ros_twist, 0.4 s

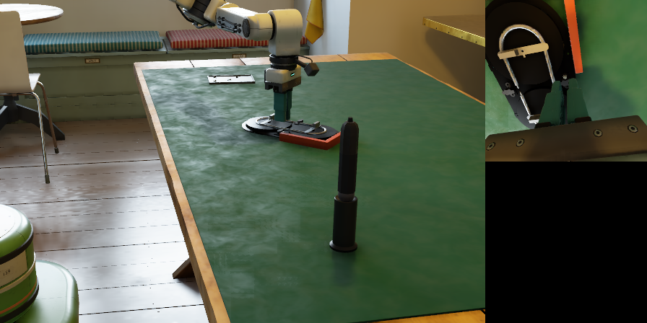R 773 -186 57, 0 1 -100, -69 -72 0, 11. Base. Camera 336 -1912 578, 18 92 -34, 98 -19 0

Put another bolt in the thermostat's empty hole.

twist: {linear: {x: 0.002, y: 0.029, z: 0.009}, angular: {x: 0.00, y: 0.00, z: 0.08}}
gripper: {position: 0.019}
cmd_vel: {linear: {x: 0.000, y: 0.000}, angular: {z: 0.000}}
